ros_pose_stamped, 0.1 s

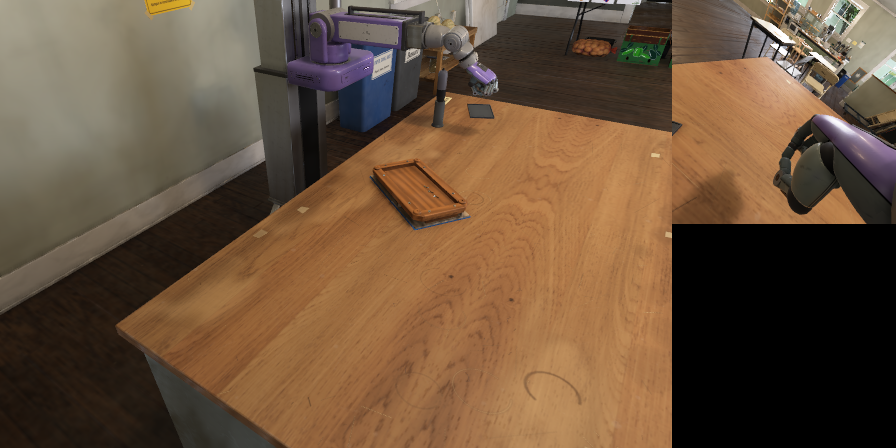R 677 40 148, -2 11 -99, 99 16 0, 0, tips 18 43 102, 20 54 102, 7 33 70, -8 29 64, -17 31 56. Base. Camera 1141 -1509 698, -48 66 -58, 82 57 -2
pose: {position: {x: 0.6768, y: 0.0397, z: 0.1485}, orientation: {x: -0.649, y: -0.759, z: -0.036, w: 0.041}}
gripper: {position: 0.0000}
thumb: {thumb_x: 0.0181, thumb_y: 0.0427, thumb_z: 0.1023}
index: {index_x: 0.0196, index_y: 0.0537, index_z: 0.1023}
middle: {middle_x: 0.0068, middle_y: 0.0327, middle_z: 0.0701}
ring: {ring_x: -0.0083, ring_y: 0.0286, ring_z: 0.0641}
little: {little_x: -0.0174, little_y: 0.0312, little_z: 0.0564}
base: {forward: 0.0000, left: 0.0000, turn_left: 0.000}

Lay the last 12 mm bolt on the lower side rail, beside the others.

pose: {position: {x: 0.6829, y: -0.0139, z: 0.1470}, orientation: {x: -0.713, y: -0.699, z: -0.035, w: 0.034}}
gripper: {position: 0.0002}
thumb: {thumb_x: 0.0189, thumb_y: 0.0465, thumb_z: 0.1001}
index: {index_x: 0.0198, index_y: 0.0506, index_z: 0.1006}
middle: {middle_x: 0.0068, middle_y: 0.0330, middle_z: 0.0701}
ring: {ring_x: -0.0086, ring_y: 0.0286, ring_z: 0.0629}
little: {little_x: -0.0168, little_y: 0.0313, little_z: 0.0570}
